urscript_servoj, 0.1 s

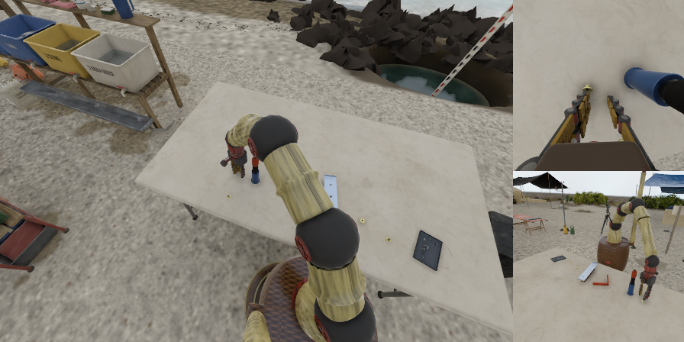R joints -35 42 26 73 0 39 71, 581 384 34, 0 0 -100, -60 -80 0, 36. Torso joints 224. Base. Camera 47 208 941, 52 8 -85, 16 -99 0
servoj([-0.6074, 0.7294, 0.4488, 1.2770, 0.0005, 0.6824, 1.2432])
rq_move(186)
set_torso([0.224])
set_base([0.000, 0.000, 0.0000])

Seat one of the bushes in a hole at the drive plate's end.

servoj([-0.5974, 0.7345, 0.4470, 1.2710, 0.0016, 0.6849, 1.2327])
